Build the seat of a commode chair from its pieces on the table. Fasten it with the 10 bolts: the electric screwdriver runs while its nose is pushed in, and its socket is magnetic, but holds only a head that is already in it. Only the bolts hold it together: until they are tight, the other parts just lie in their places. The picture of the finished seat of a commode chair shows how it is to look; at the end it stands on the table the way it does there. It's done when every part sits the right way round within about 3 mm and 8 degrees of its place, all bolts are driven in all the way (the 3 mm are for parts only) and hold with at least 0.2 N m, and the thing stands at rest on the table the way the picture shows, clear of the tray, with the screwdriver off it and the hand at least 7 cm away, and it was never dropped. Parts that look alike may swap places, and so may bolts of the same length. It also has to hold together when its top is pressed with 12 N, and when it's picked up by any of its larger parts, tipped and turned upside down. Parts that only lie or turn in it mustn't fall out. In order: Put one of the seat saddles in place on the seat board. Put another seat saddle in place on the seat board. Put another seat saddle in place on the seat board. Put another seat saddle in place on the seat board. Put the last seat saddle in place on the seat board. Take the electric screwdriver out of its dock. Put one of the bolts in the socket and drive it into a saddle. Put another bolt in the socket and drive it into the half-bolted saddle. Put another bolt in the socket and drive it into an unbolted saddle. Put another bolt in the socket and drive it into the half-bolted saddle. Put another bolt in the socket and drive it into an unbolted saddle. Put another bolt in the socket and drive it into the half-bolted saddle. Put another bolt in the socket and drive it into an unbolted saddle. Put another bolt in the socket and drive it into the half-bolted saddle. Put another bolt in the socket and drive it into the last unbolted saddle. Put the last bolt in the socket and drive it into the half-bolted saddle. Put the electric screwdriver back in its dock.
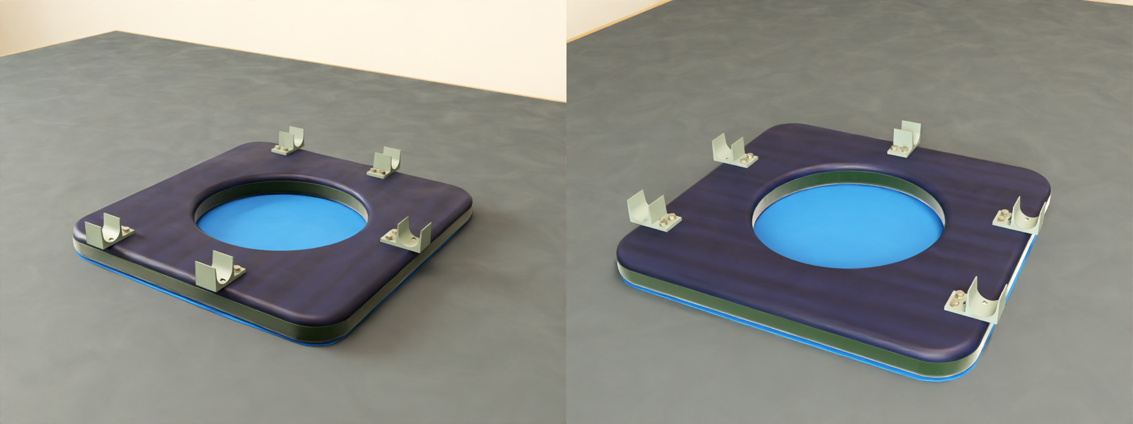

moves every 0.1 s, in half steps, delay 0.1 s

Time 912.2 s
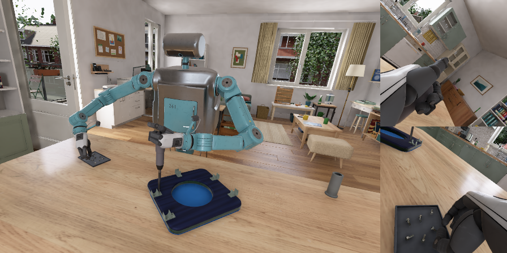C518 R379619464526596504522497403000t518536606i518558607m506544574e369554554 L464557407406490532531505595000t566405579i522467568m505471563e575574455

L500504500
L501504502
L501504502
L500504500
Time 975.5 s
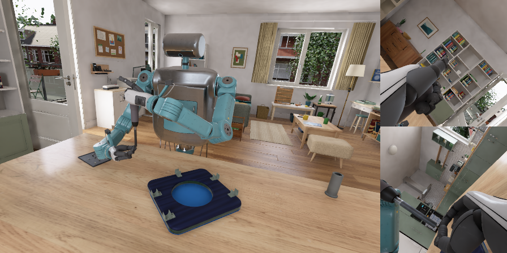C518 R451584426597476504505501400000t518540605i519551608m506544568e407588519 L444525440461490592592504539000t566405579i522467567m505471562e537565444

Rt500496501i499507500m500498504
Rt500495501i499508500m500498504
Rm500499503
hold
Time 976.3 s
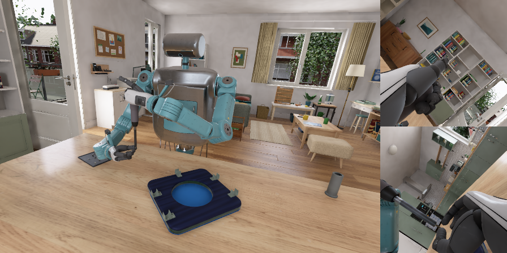C518 R450584426597476504505501400001t518535606i518559608m506543574e407588519 L444524440462490592592505539000t566405579i521467567m505471562e537565444

R475510502500498509500t500501500i500499500 L500488500
R464514507498496521500t500503499i500498499m500501498 L501490502498496501500
R456514515496496537500m500500497e444470507 L504502498498488501500
R455512522495494554500m500500497 L508522492499476498500
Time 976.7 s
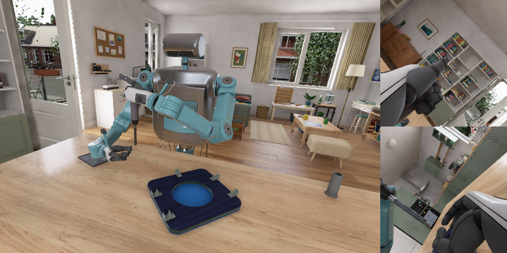C518 R442588428600496507507500400000t518537605i518558607m506544572e400584520 L444524440456490589589505545000t566405579i521467567m505471562e538565444

R453508527494492566500m500500497 L516534482499466498500e561532515
R454510529491490574500i500499500m500500497 L528538468498460501500
R454510529490490577500t500498501i500501501m500499503 L537530451498462501500
R455508531488490577500i500501501 L546518436500468500500
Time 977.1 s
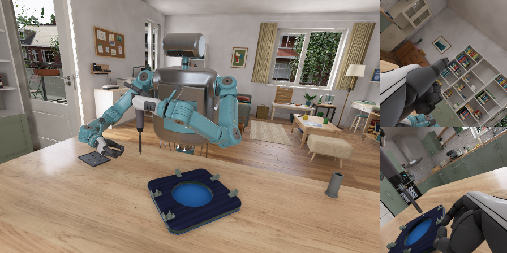C518 R432592434587548512514499401000t518537606i519558607m507543571e384573524 L449531431434490574574505567000t566405579i522467567m505471562e551572448

R454510534486486572500 L552508425499474498500
R451516537485476566500m500501502 L553504418499476498500e542490497
R446520541485464559500 L549506417497474499500
R439522544480452550500 L546516425498472501500
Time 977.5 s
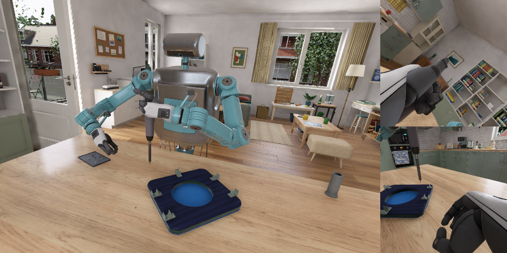C518 R419597443553583517534498406000t518536606i519558608m507543574e375563528 L460533414421490560560505580000t566405579i522467567m505471562e559571448

R434524549479444542500 L538534442500468500500
R432526549480436533500 L529554461499462498500
R431528548481432526500 L521564482499462498500
R429530547484428518500 L509570496500470500500
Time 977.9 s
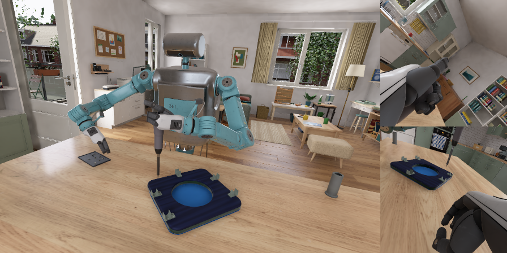C518 R406602452526594521569497428000t518536606i519558608m507543574e372559529 L465543406409490540540505591000t565405579i522467567m505471562e567576455

R428530545489426509500 L501564502500480500500
R431530546495424502500 L498554501499488498500
R437530545498426501500 L499538498
R442534543501432502500 L499524498
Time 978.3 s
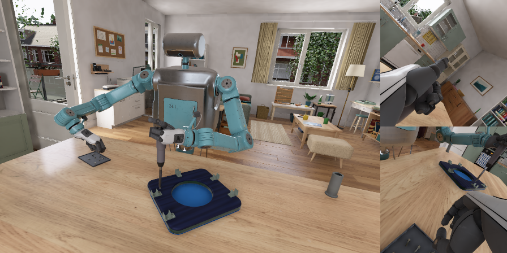C518 R389609463508597524598497479000t518536606i519558608m507543574e373558522 L465555405405490531531505595000t565405579i522467567m505471562e567582462

R454538535503444501500 L498512501
R469538529503462501500 L500506500
R483534521502478499500
R494526511
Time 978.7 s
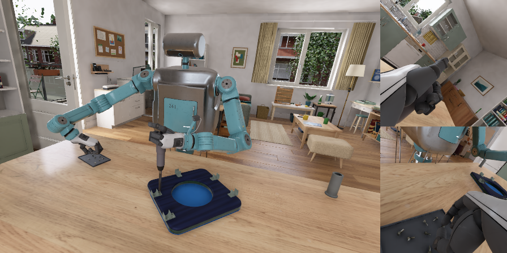C518 R383616468503596526600496503000t518536606i519558608m507543574e375558517 L465556405405490531531505595000t565405579i522467567m505471562e566583463

R500516504501498502500
hold
hold
hold
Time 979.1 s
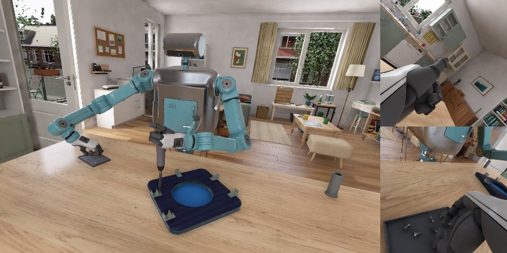C518 R383618469502596527600497504000t518536606i519558608m507543574e376559517 L465556405405490531531505595000t565405579i522467567m505471562e566582463

hold
hold
hold
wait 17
L501500502
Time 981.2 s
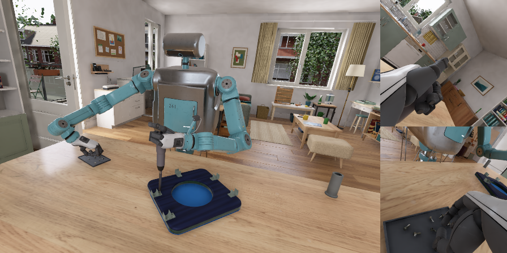C518 R383618469502596527600497504000t518536606i519558608m507543574e376559517 L465556405405490531531505595000t565405579i522467567m505471562e566582463

L502504504
L502506504
L501504502
L499504498
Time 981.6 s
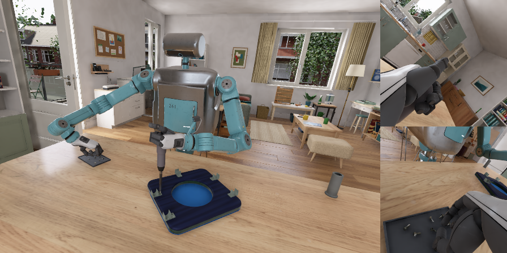C518 R383618469502596527600497504000t518536606i519558608m507543574e376559517 L465557406405490531531505595000t565405579i522467567m505471562e567583463

L499506498
L499506498
L500504500
L500504500
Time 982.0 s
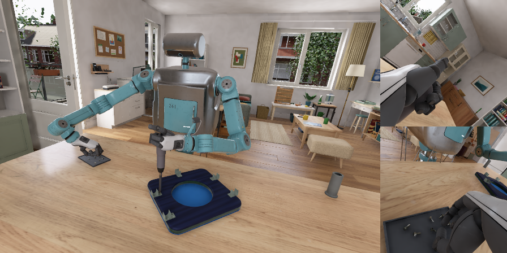C518 R383618469502596527600497504000t518536606i519558608m507543574e376559517 L465558405405490531531505595000t565405579i522467567m505471562e566583464

L500504500
L500506500
L500506500
L500506500
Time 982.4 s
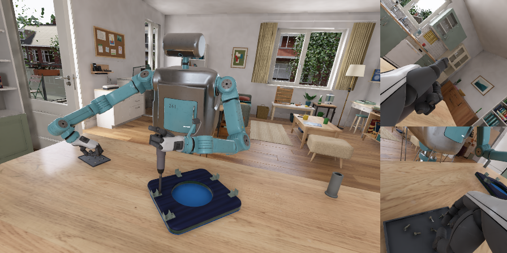C518 R383618469502596527600497504000t518536606i519558608m507543574e376559517 L465559405405490531531505595000t565405579i522467567m505471562e565584464

L500504500
hold
L500498500
hold
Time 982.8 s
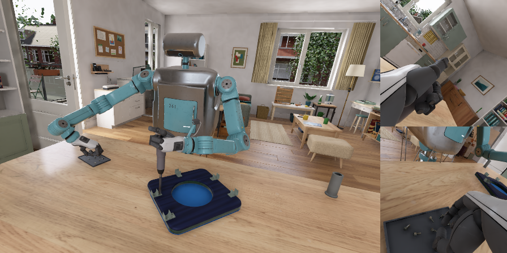C518 R382618469502596527600497504000t518536606i519558608m507543574e376559517 L465560405405491531531505595000t565405579i522467567m505471562e565584464

hold
hold
hold
hold
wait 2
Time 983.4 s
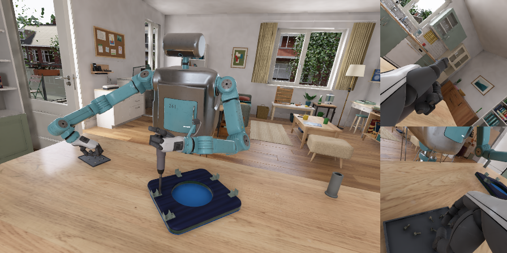C518 R383618469502596527600497504000t518536606i519558608m507543574e376559517 L465559405405490531531505595000t565405579i522467567m505471562e565584464

hold
hold
hold
hold
L500500500
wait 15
L500502500
L500508500
L500516500
L500520500
hold
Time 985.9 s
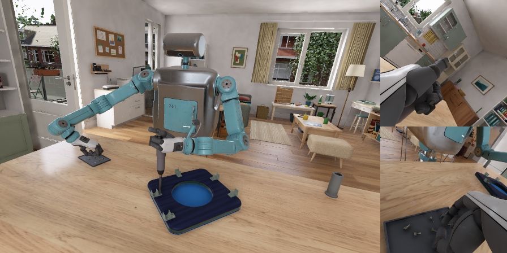C518 R383618469502596526600497504000t518536606i519558608m507543574e376559517 L465561405405491531531506595000t566405579i522467567m505471562e565584465

hold
hold
hold
hold
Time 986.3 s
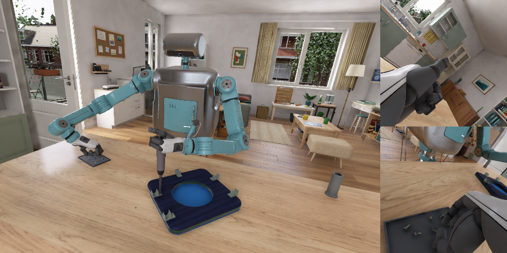C518 R383618469502596526600497504000t518536606i519558608m507543574e376559517 L465561405405492531531506595000t566405579i522467567m505471562e565584465

hold
hold
hold
L500510500
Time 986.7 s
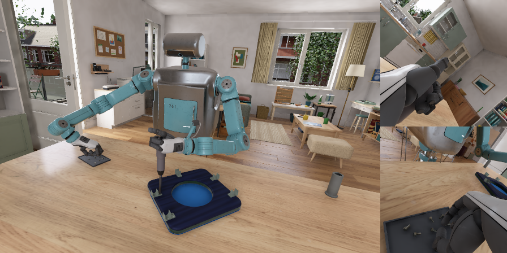C518 R383618469502596526600497504000t518536606i519558608m507543574e376559517 L465561405405492531531506595000t566405579i522467567m505471562e565584465

hold
L500512500
hold
hold
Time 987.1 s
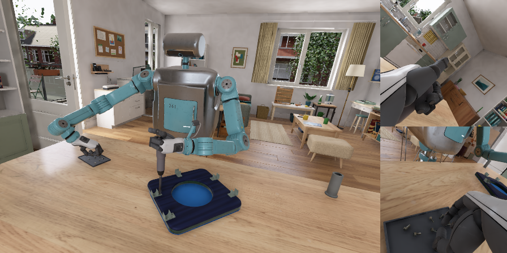C518 R383618469502596526600497504000t518536606i519558608m507543574e376559517 L465561405405492531531506595000t566405579i522467567m505471562e565584465

hold
hold
hold
hold
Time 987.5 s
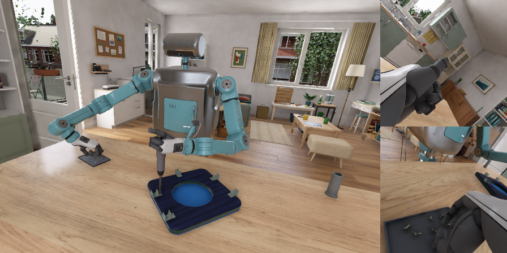C518 R383618469502596526600497504000t518536606i519558608m507543574e376559517 L465561405405492531531506595000t566405579i522467567m505471562e565584465

hold
L500510500
hold
L500512500
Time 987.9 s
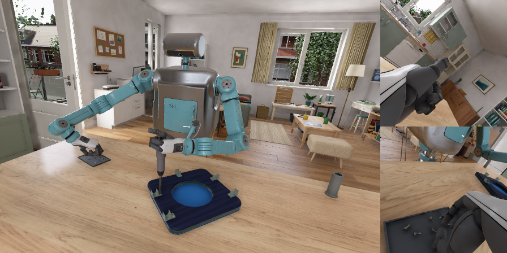C518 R383618469502596526600497504000t518536606i519558608m507543574e376559517 L465562405405492531531506595000t566405579i522467567m505471562e565584465

hold
hold
hold
hold
